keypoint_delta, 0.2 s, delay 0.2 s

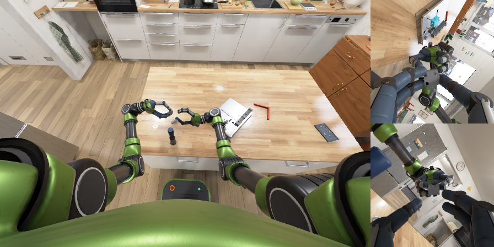R -40 655 438, -95 -30 12, 32 -83 45, 32, tips 0 -25 145, 12 24 147, -12 23 147. L -104 628 446, 95 30 -11, 32 -87 37, 19, tips 0 18 145, 12 -17 146, -12 -18 146. Base. Camera 876, 0 87 50, 100 0 0

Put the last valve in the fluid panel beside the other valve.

R483493502503496502500503498t500500500i500500500m500500500 L500500500495514495504488506t500496500i500502500m500504499 B500500500
